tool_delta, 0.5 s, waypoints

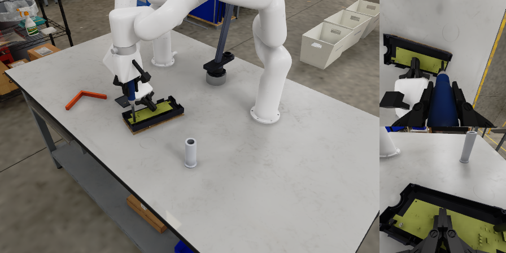R -161 763 1001, 66 52 -54, -63 -1 -78, 0. L -221 623 928, -2 100 -1, -65 -2 -76, 34. Camera 818, 0 66 75, 100 0 0

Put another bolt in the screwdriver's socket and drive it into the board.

R497499501500499500500 L500500501501500500466
